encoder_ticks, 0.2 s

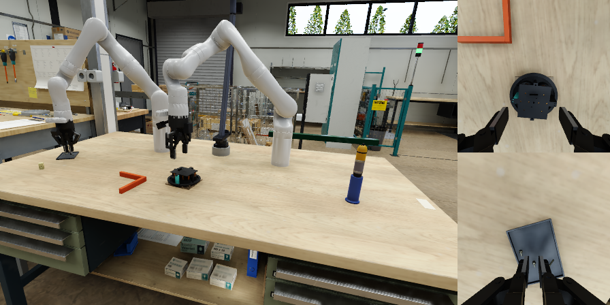R joints -57 41 -2 103 2 37 73, 316 -713 44, 0 0 -100, 31 -95 0, 15. L joints 71 45 45 87 -35 63 -101, 425 -45 125, 0 0 -100, -99 13 0, 76. Camera 1278 377 410, -93 -24 -29, -26 96 3
1395,2510,2029,3218,2071,2464,2877,15,2859,2560,2565,3037,1653,2764,903,76

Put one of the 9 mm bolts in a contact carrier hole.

1384,2520,2020,3223,2083,2450,2905,15,2859,2560,2565,3036,1653,2765,903,76
